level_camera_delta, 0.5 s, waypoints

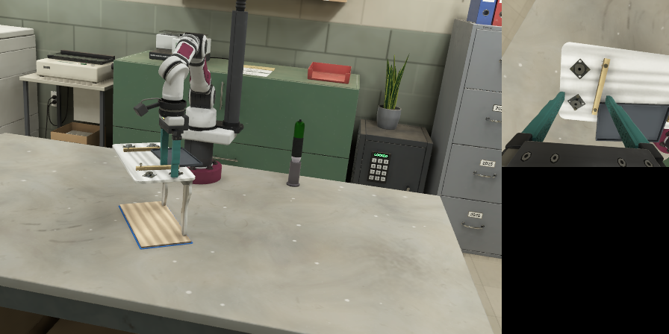R -168 463 1324, -1 100 1, -43 -1 90, 80. Camera 669, 3 32 95, 100 -9 0

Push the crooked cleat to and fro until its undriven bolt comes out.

R498498499500500500501
